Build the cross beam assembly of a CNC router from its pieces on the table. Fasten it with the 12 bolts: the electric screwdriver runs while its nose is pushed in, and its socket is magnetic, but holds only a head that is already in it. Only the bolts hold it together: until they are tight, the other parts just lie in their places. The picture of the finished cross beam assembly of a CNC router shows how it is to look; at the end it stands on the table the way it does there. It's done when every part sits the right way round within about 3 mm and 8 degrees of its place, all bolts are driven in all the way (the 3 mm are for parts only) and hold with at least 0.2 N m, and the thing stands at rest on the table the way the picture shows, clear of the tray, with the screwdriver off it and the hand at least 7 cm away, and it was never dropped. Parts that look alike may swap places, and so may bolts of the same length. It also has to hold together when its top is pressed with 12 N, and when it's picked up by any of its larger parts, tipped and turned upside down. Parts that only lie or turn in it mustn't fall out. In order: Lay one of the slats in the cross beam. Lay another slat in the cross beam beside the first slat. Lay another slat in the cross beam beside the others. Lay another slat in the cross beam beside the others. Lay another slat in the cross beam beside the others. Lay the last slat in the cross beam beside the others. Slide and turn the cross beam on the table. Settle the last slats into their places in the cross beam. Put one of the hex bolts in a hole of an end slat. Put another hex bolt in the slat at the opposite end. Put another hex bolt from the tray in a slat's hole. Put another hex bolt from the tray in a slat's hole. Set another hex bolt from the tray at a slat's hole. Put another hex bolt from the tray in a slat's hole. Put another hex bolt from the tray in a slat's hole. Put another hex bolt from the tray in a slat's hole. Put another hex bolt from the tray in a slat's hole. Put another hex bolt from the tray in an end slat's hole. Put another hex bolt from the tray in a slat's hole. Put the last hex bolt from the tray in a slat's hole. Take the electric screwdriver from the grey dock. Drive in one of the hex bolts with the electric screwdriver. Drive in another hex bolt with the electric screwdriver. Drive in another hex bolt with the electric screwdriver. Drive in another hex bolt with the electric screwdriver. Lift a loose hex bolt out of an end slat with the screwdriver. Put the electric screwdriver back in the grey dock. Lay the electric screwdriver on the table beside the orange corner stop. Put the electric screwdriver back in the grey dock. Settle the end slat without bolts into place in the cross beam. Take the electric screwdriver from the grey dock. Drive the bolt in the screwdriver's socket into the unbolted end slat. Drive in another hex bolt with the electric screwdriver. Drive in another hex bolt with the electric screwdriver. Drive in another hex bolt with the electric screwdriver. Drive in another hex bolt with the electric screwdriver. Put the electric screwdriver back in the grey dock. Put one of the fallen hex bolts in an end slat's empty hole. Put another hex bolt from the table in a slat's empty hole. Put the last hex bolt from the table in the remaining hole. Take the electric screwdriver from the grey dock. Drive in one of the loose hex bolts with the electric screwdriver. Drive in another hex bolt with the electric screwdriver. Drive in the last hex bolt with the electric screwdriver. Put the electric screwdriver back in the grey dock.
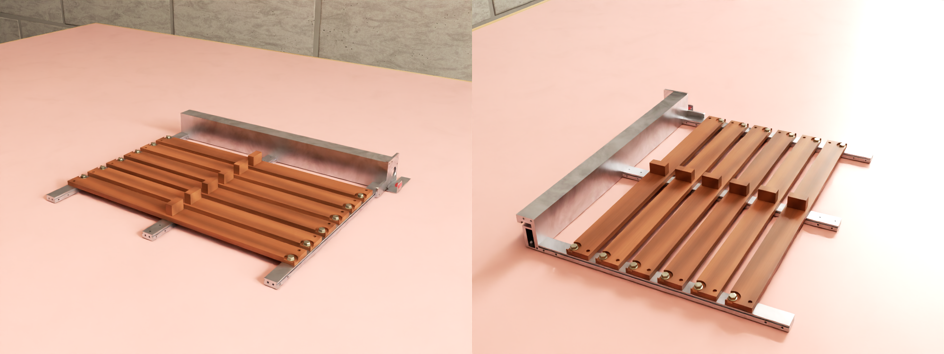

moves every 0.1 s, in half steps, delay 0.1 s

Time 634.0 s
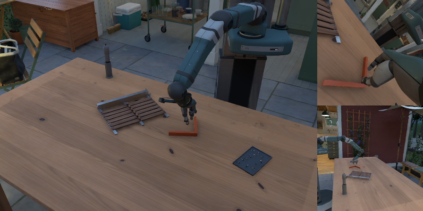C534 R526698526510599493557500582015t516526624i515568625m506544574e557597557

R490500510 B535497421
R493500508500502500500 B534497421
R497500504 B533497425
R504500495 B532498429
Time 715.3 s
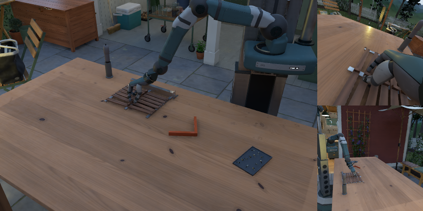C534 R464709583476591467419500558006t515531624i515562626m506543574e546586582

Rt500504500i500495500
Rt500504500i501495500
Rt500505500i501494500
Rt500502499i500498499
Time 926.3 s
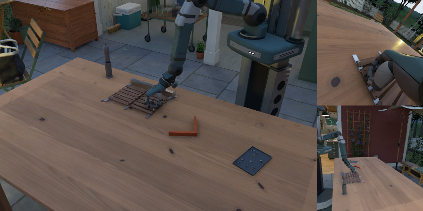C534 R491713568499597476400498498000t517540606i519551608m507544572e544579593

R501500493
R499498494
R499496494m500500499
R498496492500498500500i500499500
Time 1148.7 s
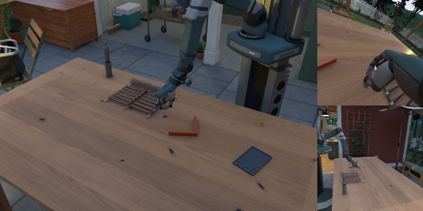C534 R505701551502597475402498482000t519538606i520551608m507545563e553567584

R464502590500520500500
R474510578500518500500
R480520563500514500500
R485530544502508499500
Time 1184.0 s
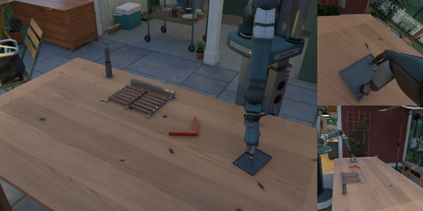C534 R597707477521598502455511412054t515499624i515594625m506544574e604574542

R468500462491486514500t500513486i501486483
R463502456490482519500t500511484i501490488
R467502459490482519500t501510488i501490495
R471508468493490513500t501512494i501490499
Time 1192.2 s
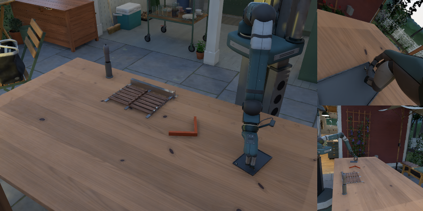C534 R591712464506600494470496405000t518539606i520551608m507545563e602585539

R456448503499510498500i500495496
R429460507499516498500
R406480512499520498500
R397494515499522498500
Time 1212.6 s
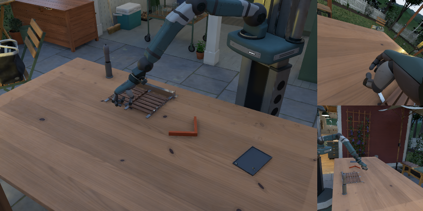C534 R457698547500597476400498492004t518533606i518561608m506544574e543586590

R559500411501482502500
R561500415503482501500
R563500418502482499500
R567500421502482499500
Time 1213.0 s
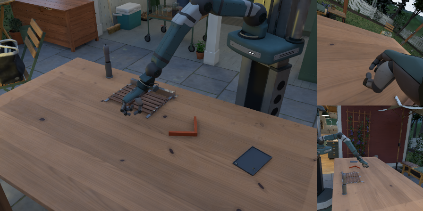C534 R469698529503597477402497478004t518533606i518561608m506544574e547584581

R570500424503480501500
R571500425503480501500
R575502428502482499500
R579500428500482500500
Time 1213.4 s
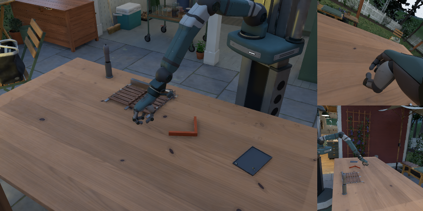C534 R484698513505598480407498464004t518533606i518561608m506544574e553582572

R583500430500482500500
R584498432502480499500
R584498437503480501500
R586498440501480502500
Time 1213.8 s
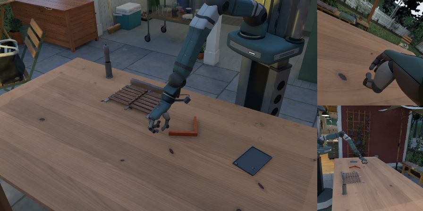C534 R502698498508598482413498451004t518533606i518561608m506544574e561579565

R588500444500482500500
R589502445502482499500
R591502449502482499500
R592498451500480500500
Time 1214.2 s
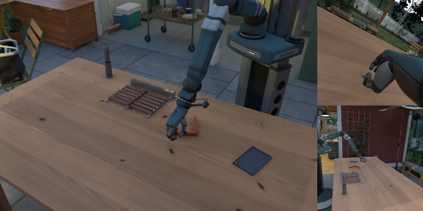C534 R521698487510598484421498439004t518533606i518561608m506544574e569577558

R594498456501480502500
R595500460500480500500
R596502464500482500500
R600502467500482500500
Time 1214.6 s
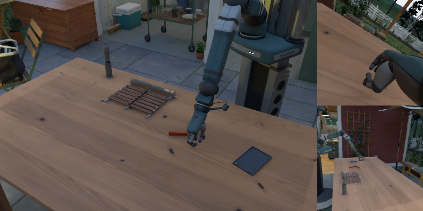C534 R541698478511598486430498428004t518533606i518561608m506544574e577575552

R602500470500482500500
R598500472500482500500
R592500478502484499500
R584500482502486499500
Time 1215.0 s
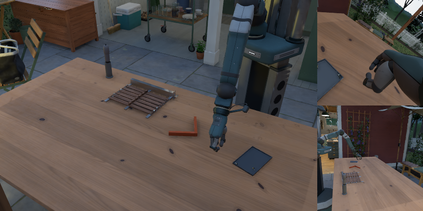C534 R562698472512599488441498419004t518533606i518561608m506544574e587573548

R570504487500488500500
R557512492500490500500
R537520493
R520524496499498498500
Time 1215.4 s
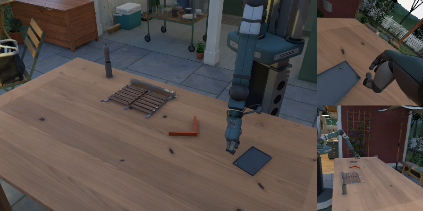C534 R576700470514599490448498414004t518533606i518561608m506544574e595574545

R508516498
hold
hold
hold
hold
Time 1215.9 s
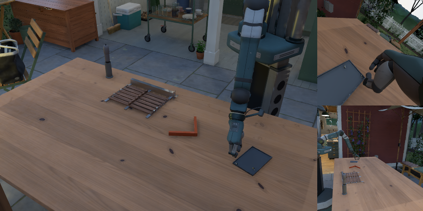C534 R577702469514598489448498414004t518533606i518561608m506544574e595576544

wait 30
Rt500499500i500501500
R509502500502498499500t499487501i498513500
R524504498505496497500t497482506i497523509
R540504494511496494500t498480514i496530517
R554506491514496492500t500479516i499521515
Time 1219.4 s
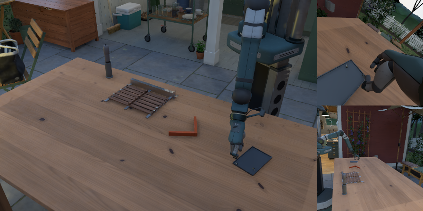C534 R579703469515598491450500414021t517522609i516573611m506544574e596576543

R560508493514494492500t501483511
R559510496511494494500t501491504
R551512498505494497500t499497500
R544516501502494499500t499499500
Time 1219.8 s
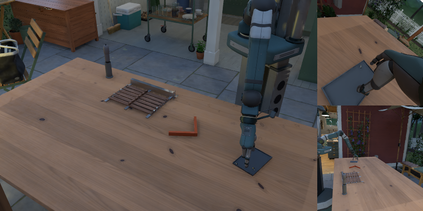C534 R592705468520598501453511412053t516500625i515594626m506544574e602577541

R530518500500494500500
R513520500
R504514500
R503506501
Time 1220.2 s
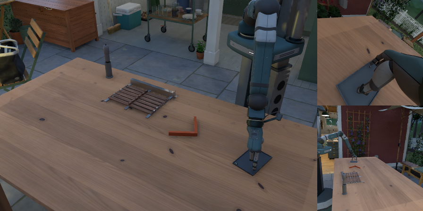C534 R598709468521598503457512411054t515499624i515594626m506544574e605580540

hold
R500500504
R499500507
R499500507
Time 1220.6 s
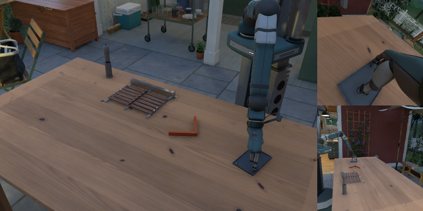C534 R598710469521598503457512411054t515499624i515594626m506544574e605580540

R499498507i500500499
R499498507
R501500506
R501500506
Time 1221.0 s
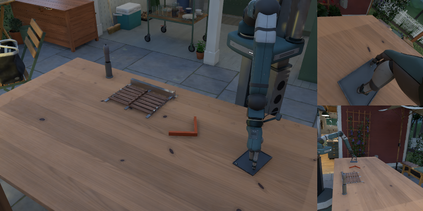C534 R598709470520598503457512411054t515499624i515594625m506544574e605579540

R500500509i500500501
R499500510500502500500
R498500508
R498500505
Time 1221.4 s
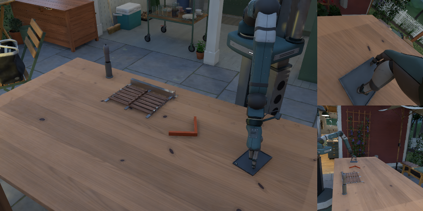C534 R598709472521598503456512411055t515499624i515595625m506544574e605578540

R501500506
R499500507
R500498504
R500492500
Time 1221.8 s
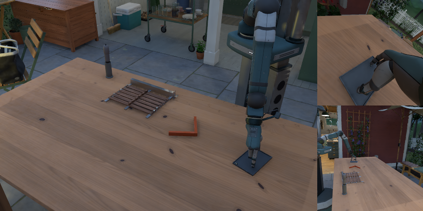C534 R598709473521598503456512411054t515499624i515594626m506544574e605578541

R501486497
R501482497t500501500
R491488491496500502500t500506498i500492494
R478496480491500505500t500511491i500490490
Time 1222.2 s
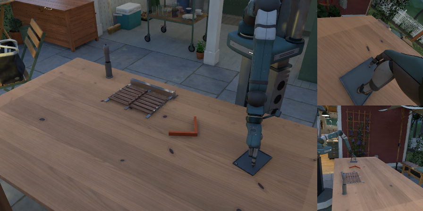C534 R598707473521598503456512411054t515500624i515594626m506544574e605576541

R470500473486500508500t500512485i501487483
R467502472484498509500t500510485i501490487
R472508477488500507500t501510490i501490493
R479514482t501511495i501490498
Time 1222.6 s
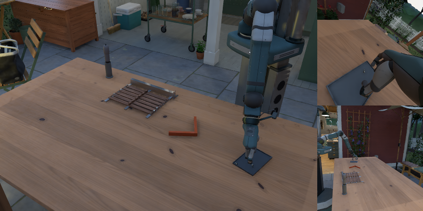C534 R592706468516598494456502410032t516514611i516578610m506544574e602578541

R486514491496502502500t501509498i501488499
R494506497t501510500i501489500
Rt501507500i501495500
R500498500500500500500i501497500
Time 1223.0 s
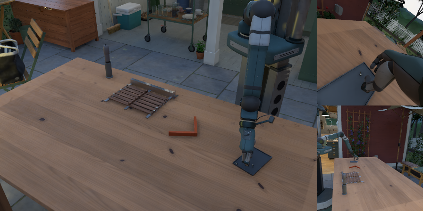C534 R589709465515598491456498410013t517526607i518565608m506543574e601582540

Rt500499500
Rt499497499i500495499m500500499
Rt500500498i501494497m500500497
Rt500503498i500494498
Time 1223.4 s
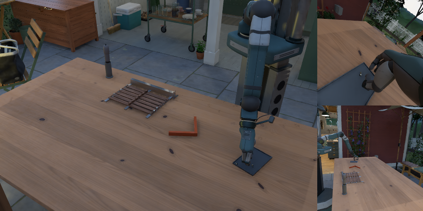C534 R589709465515598491456498410009t517528607i518561608m506543574e601582540

Rm500500497
Rt500503500i500499500m500500497
Rt500500502i499505502m500500502
Rt500501501m500499503
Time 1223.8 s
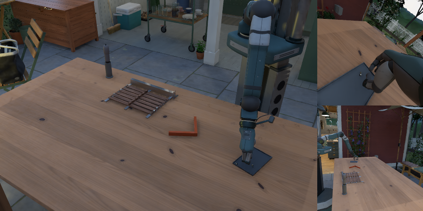C534 R589709465515598491456498410003t517532605i519556606m506543570e601582540

Rt500501501
Rm500500502
hold
Rm500501501
Rm500501501
